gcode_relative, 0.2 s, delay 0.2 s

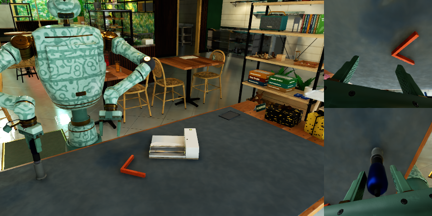R 407 -290 924, 1 -1 -100, -86 -50 0, 52. L 448 56 915, 42 -28 -87, 56 83 1, 80. Base. Camera 1490 -257 1505, -79 48 -39, 52 85 0

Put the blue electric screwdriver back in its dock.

T1 G91 G1 X-0.8 Y0.0 Z13.8 A0.0 B0.0 C0.0 S55.5
